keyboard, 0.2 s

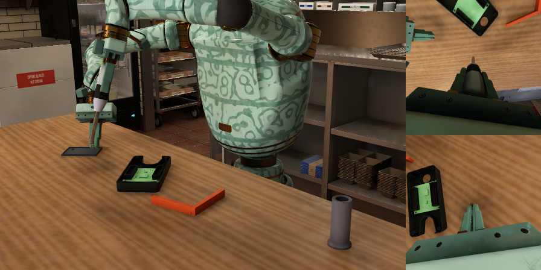R -326 432 1394, -2 85 -53, -100 3 8, 2. L -256 236 1248, -25 94 -22, 35 -12 -93, 33. Base. Camera 1266, -1 28 96, 100 2 0

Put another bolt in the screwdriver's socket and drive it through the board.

R> d12 s14 k9 q11 x2 L> a18 r12 w29 i6 q9 l4 x10
